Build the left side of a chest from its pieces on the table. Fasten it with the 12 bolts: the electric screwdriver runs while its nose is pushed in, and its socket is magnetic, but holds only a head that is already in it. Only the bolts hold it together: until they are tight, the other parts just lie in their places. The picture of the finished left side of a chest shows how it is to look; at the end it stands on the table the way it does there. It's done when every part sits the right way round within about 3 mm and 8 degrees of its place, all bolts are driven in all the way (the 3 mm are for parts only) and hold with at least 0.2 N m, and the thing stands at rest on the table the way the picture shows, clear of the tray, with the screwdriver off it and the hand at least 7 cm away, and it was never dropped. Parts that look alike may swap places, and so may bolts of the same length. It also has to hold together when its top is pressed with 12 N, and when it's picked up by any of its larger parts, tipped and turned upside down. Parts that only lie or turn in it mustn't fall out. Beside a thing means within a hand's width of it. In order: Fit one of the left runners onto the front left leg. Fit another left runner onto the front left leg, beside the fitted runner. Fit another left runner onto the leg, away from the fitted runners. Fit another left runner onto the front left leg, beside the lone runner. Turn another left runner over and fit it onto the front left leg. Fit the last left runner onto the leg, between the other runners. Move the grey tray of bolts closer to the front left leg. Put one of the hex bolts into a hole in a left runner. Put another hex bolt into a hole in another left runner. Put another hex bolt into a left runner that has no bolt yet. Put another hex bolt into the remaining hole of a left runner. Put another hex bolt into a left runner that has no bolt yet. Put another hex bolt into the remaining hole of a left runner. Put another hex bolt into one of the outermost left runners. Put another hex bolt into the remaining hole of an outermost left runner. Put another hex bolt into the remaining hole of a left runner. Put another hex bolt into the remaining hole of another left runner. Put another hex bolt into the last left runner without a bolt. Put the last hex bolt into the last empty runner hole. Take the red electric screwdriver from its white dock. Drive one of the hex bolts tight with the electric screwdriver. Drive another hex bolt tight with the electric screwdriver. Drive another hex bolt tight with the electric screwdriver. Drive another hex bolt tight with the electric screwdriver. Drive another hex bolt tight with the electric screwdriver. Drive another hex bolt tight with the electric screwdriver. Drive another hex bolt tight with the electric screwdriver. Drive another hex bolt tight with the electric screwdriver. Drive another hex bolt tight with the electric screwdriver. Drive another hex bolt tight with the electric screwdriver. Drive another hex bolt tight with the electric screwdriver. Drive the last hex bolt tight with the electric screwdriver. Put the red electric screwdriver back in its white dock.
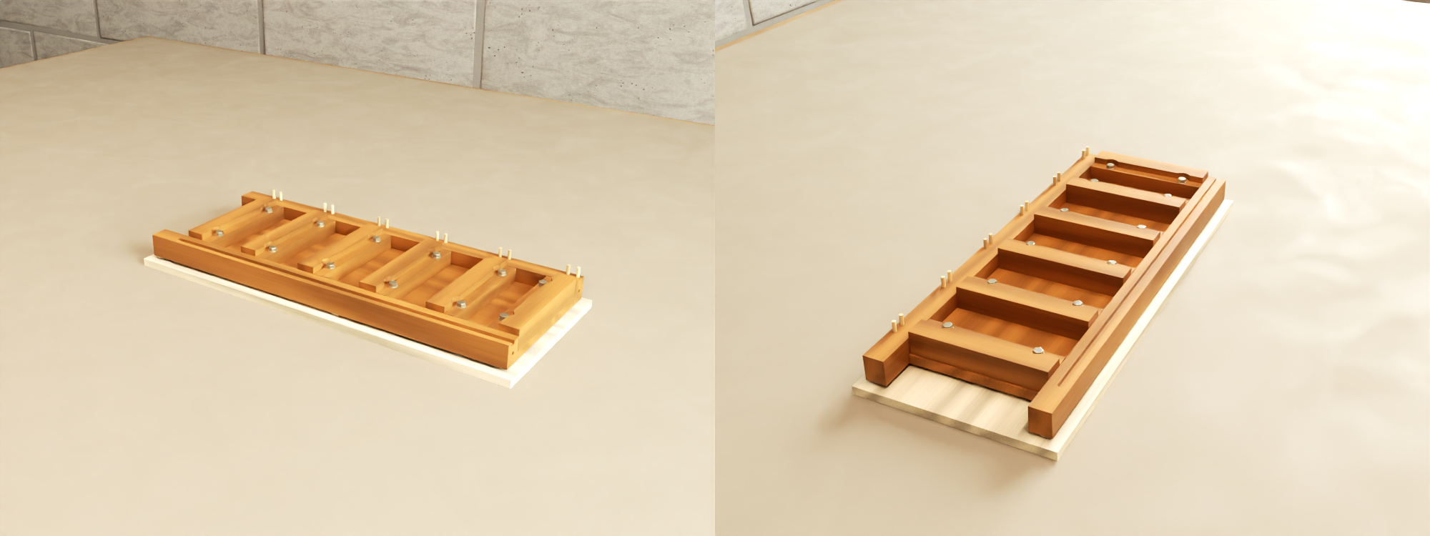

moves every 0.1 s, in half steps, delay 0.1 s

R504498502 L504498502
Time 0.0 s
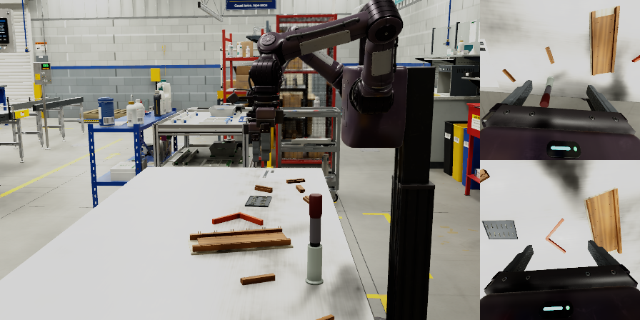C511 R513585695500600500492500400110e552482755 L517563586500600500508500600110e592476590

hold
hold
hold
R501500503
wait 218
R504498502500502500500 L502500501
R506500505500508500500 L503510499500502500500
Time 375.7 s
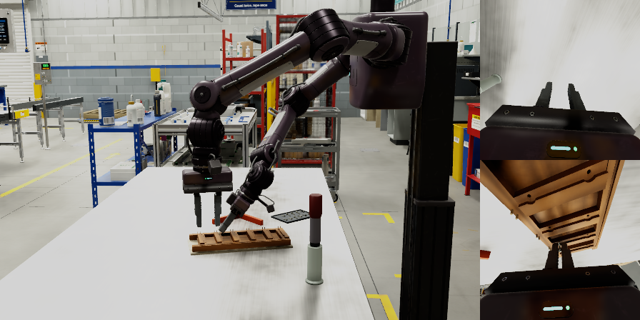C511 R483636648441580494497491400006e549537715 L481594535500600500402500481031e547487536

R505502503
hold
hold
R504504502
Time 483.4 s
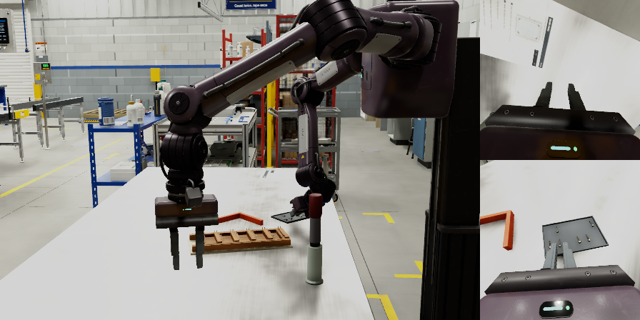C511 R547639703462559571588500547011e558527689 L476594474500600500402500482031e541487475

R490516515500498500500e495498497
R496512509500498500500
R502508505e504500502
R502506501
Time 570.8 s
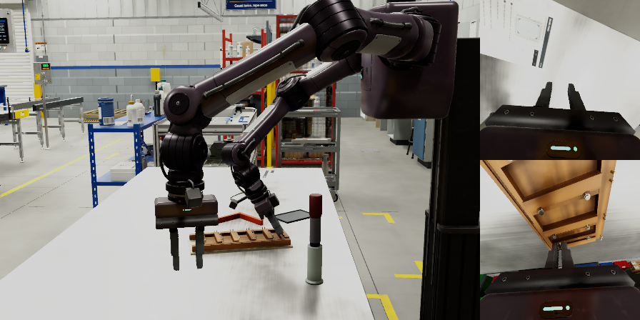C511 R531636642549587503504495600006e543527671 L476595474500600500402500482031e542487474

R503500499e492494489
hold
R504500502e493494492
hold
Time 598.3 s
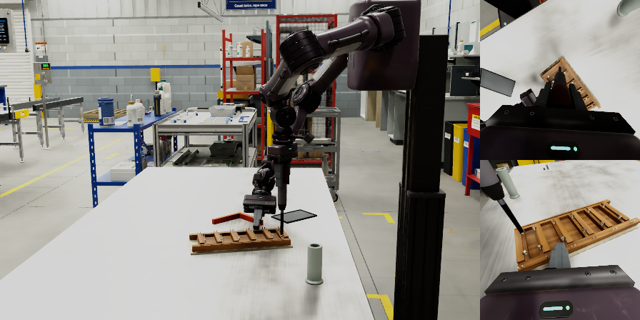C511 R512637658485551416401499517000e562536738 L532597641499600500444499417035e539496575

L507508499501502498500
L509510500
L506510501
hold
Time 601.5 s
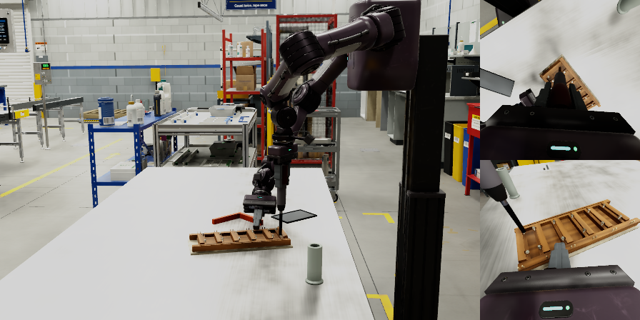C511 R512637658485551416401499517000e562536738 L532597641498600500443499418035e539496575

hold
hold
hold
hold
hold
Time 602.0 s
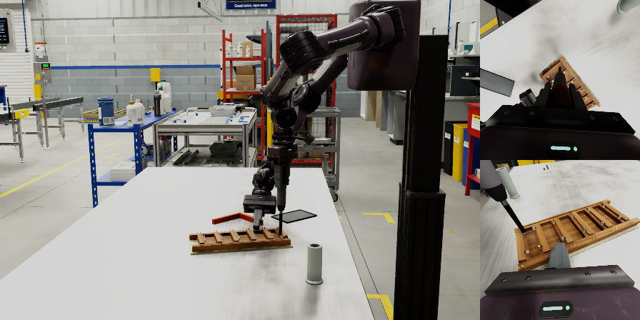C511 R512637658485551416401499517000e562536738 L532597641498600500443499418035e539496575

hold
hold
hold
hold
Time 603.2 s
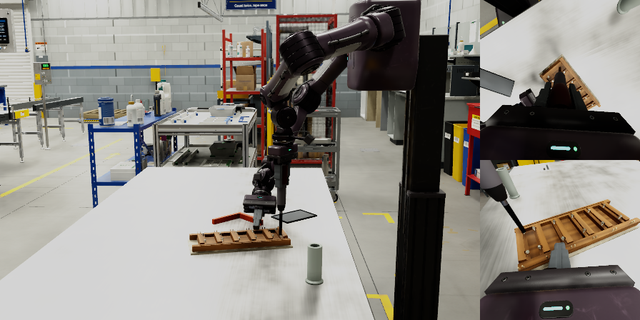C511 R512637658485551416401499517000e562536738 L532597641498600500443499418035e539496575

hold
L507514499
hold
hold
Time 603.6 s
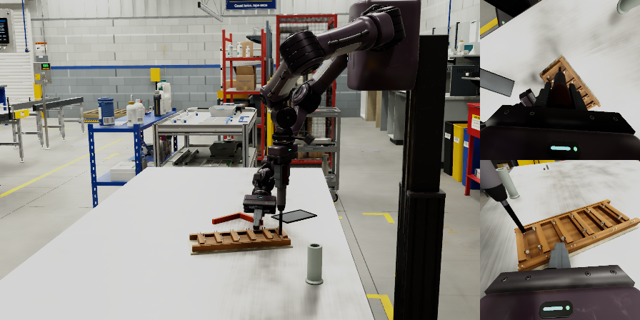C511 R512637658485551416401499517000e562536738 L532597641498600500443499418035e539496575

hold
hold
hold
hold
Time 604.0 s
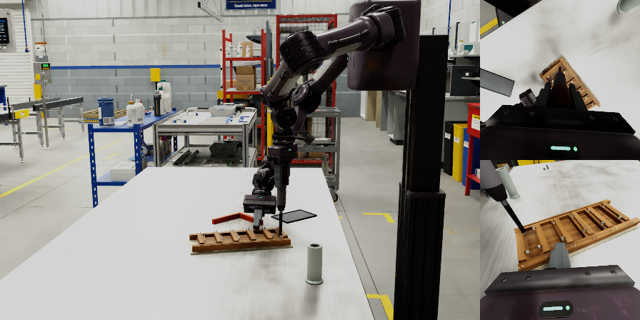C511 R512637658485551416401499517000e562536738 L532597641498600500443499418035e539496575

hold
hold
hold
hold
hold
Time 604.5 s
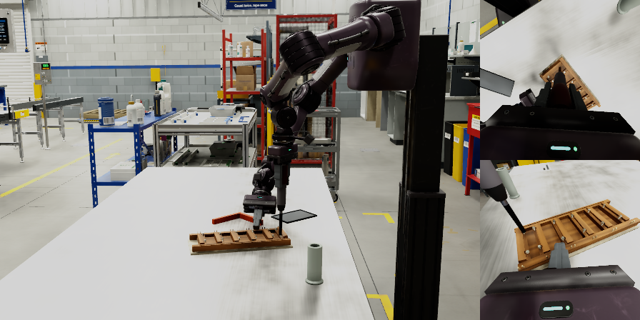C511 R512637658485551416401499517000e562536738 L532597641498600500443499418035e539496575

hold
Le517536493
hold
hold
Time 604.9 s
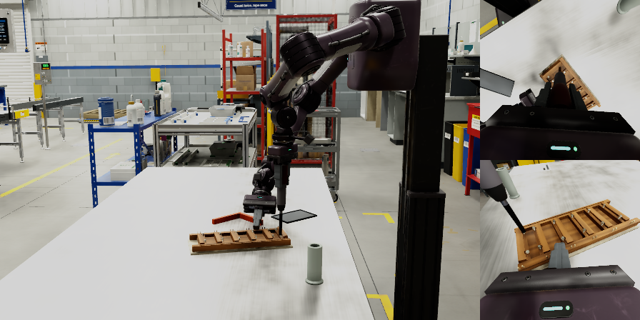C511 R512637658485551416401499517000e562536739 L532597642498600499443499418035e540499575

L507516499
hold
hold
hold
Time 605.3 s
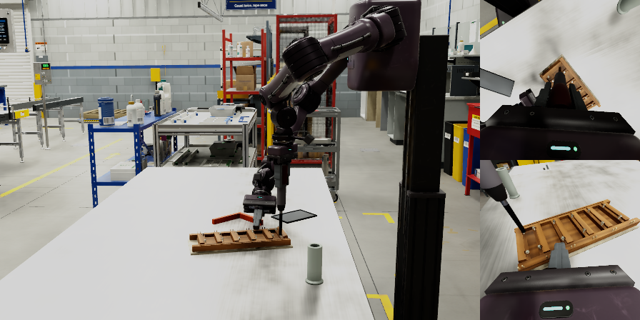C511 R512637658485551416401499517000e562536739 L532597641499600499443499418035e541500574

hold
hold
hold
hold
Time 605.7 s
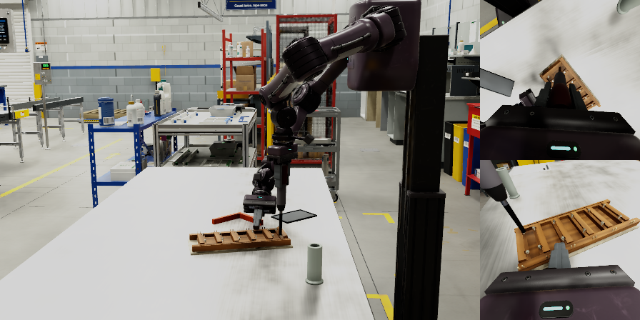C511 R512637658485551416401499517000e562536739 L532597641499600499443499418035e541500574

hold
hold
hold
hold
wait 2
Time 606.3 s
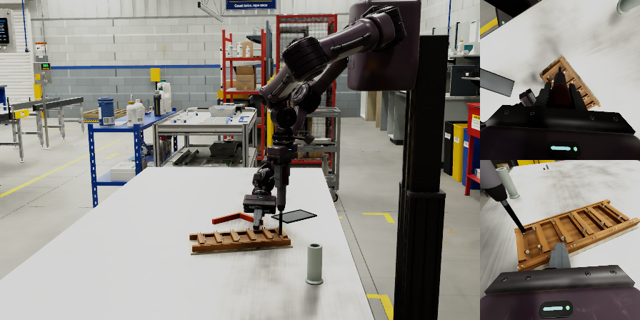C511 R512637658485551416401499517000e562536739 L532597641499600499443499418035e541500574

hold
hold
hold
hold
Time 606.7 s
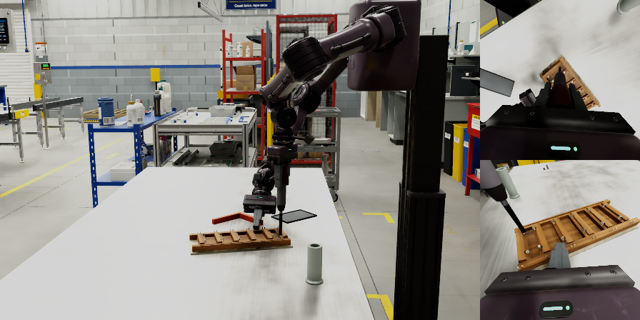C511 R512637658485551416401499517000e562536739 L532597641499600499443499418035e541500574

hold
hold
hold
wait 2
Le529552490
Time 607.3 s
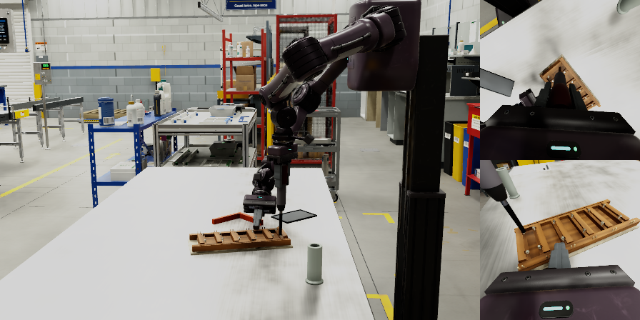C511 R512637658485551416401499517000e562536739 L532597641499600499443499418035e541500574

L507514499
L508510497
L505502498
L507490499
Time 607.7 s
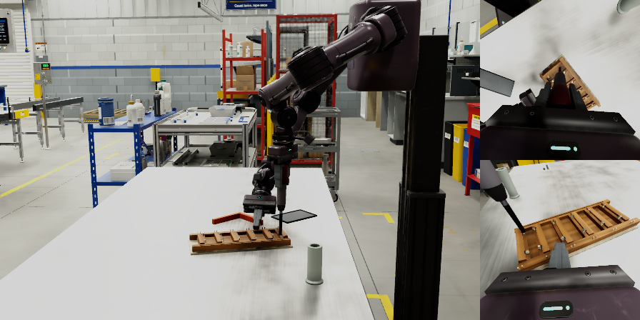C511 R512637658485551416401499517000e562536739 L532597641498600500443499418035e544506573

L507484499e493482501
L506484501
L499486502e488482505
Re503502490 L502494501498500499500
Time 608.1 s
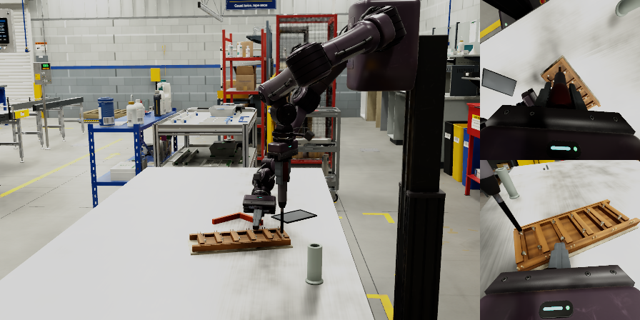C511 R511637658485551416401499517000e562536739 L532595641500600500443500418035e544503572

L502498501
L502500501e496494505
hold
hold
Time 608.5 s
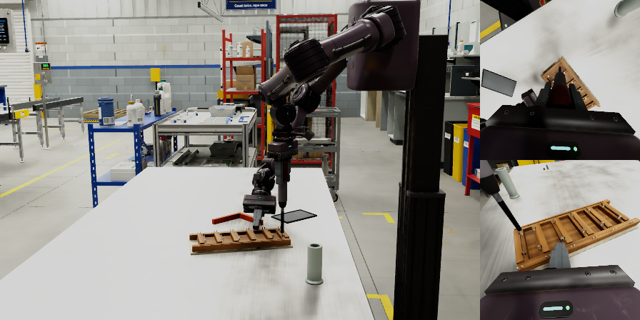C511 R511637658485551416401499517000e562536739 L532595641500600499443500418035e542501573

hold
L502498501
hold
hold
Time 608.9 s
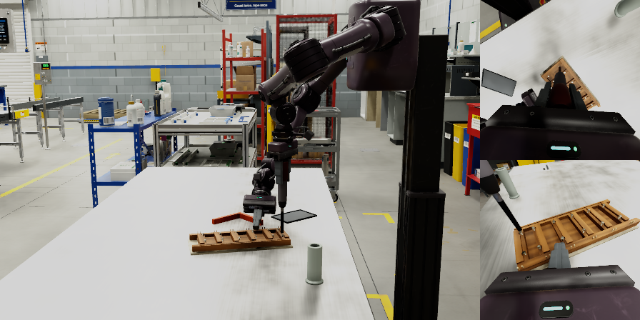C511 R511637658485551416401499517000e562536739 L532594641500600499443500418035e542501573

hold
hold
hold
hold
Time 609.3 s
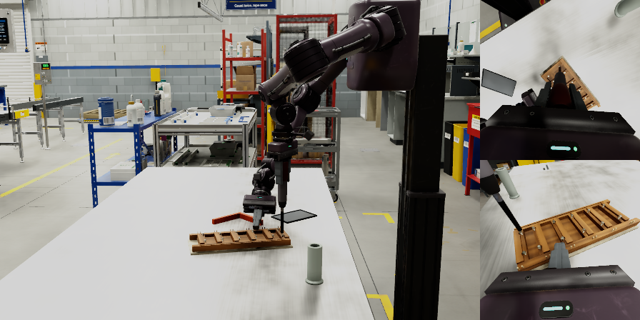C511 R511637658485551416401499517000e562536739 L532595641500600499443500418035e542501573

hold
L502502501
L504508502
L504510502
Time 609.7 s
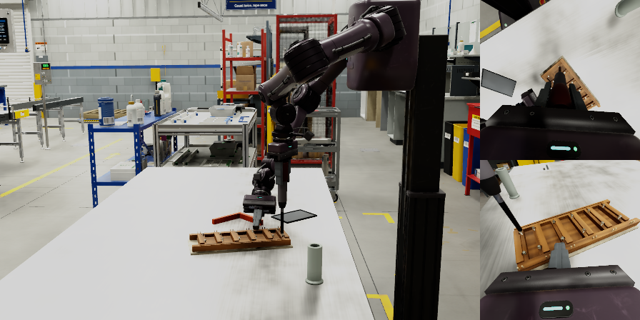C511 R511637658485551416401499517000e562536739 L532595641500600499443500418035e542501573

L502510501
L503514499
hold
hold
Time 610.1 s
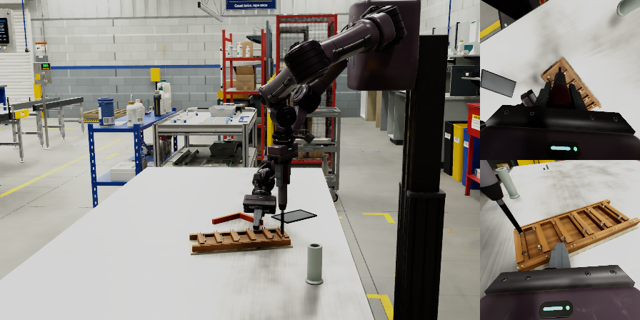C511 R512637658485551416401499517000e562536738 L533597642500600500443500418035e542502573

L502510496
L497512496
hold
hold
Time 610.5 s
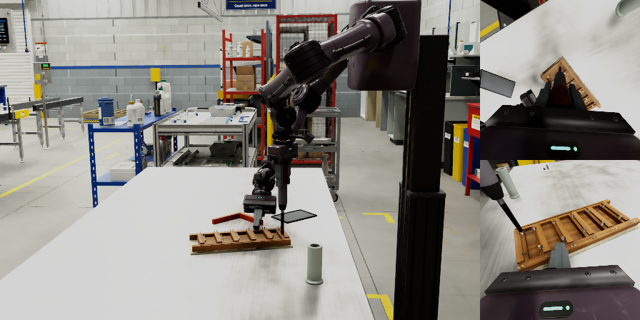C511 R512637658485551416401499517000e562536738 L532597642500600499443499418035e542502574

hold
hold
hold
hold
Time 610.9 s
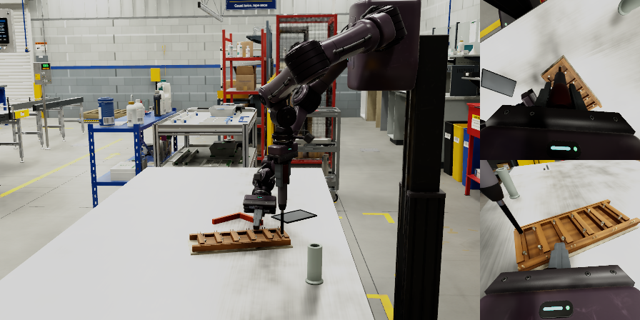C511 R512637658485551416401499517000e562536738 L532597642500600500443500418035e542502573

hold
hold
L503512504
hold
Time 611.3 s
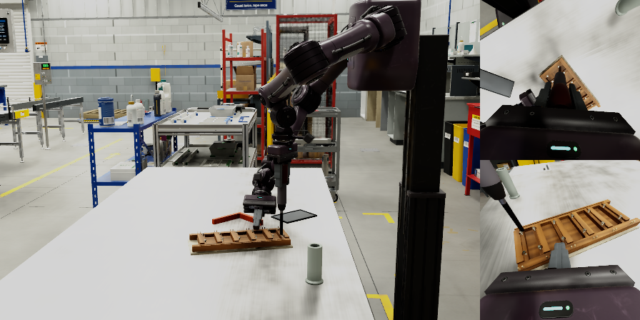C511 R512637658485551416401499517000e562536738 L532597642499600499443499418035e542502574

hold
hold
hold
hold
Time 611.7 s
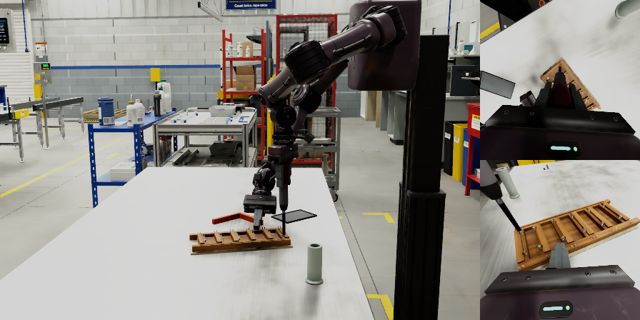C511 R512637658485551416401499517000e562536738 L532597641500600498443498418035e542502574

hold
hold
hold
hold
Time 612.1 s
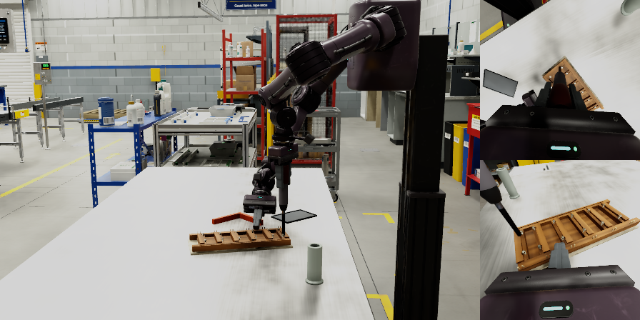C511 R512637658485551416401499517000e562536738 L533598642502600502443502418035e543502573

L496508494
L495510496
L498512499
L502510501
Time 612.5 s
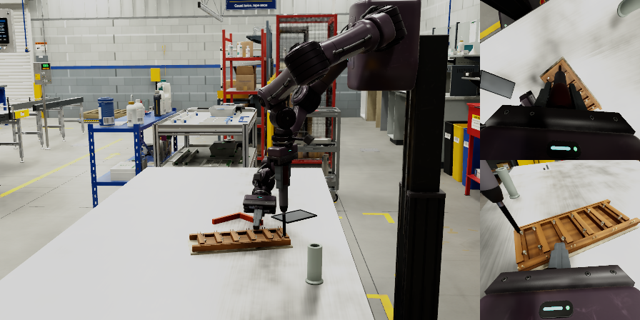C511 R512637658485551416401499517000e562536738 L532598641501600499444499417035e542502574

L505510503
L507506504
L507508504
L507510504
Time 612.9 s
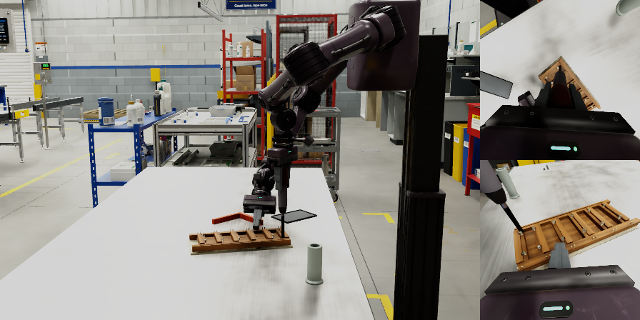C511 R511637658485551416401499517000e562536739 L532599641499600498443498418035e542503574

hold
L507512504
hold
hold
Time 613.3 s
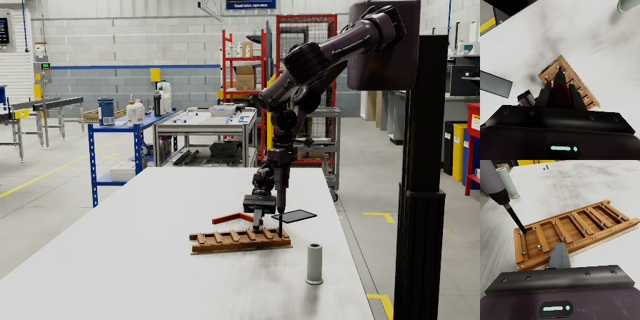C511 R511637658485551416401499517000e562536738 L532600641498600498443498418034e542503574

L508504502
L508504502
L508506502
L508510502
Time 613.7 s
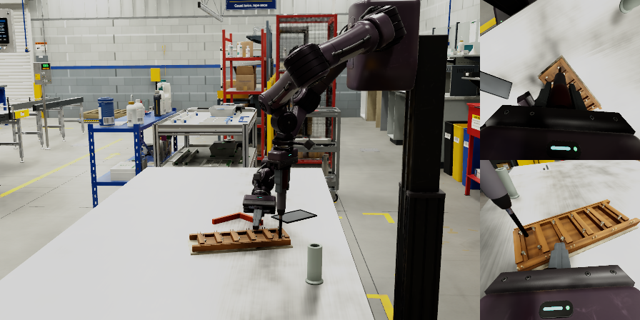C511 R511637658485551416401499517000e562536739 L532601641498600499443498418034e543504574

L508510502
L506508501
L507510499
L508510497
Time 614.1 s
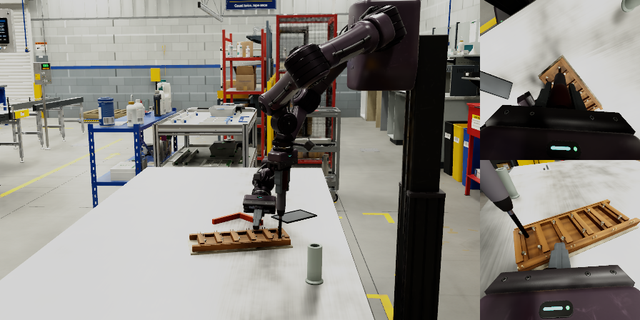C511 R511637658485551416401499517000e562536739 L532602642499600500443499418034e543504574

L508510497
L506512492
hold
L505512498
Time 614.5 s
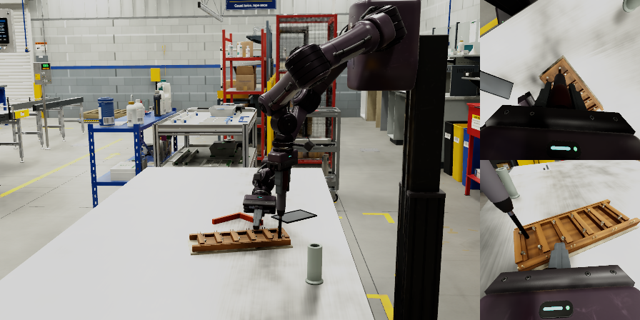C511 R512637658485551416401499517000e562536738 L532602642499600500443500418034e543504574

hold
L504512495
hold
hold
